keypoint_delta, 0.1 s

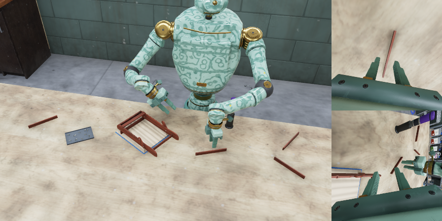R 20 1041 1237, 69 71 -16, 69 -71 -16, 41. L 236 1142 1094, 1 100 0, 19 0 -98, 36. Base. Camera 1214, 0 65 76, 100 0 0

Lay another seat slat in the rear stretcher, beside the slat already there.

L498503500 B500500500
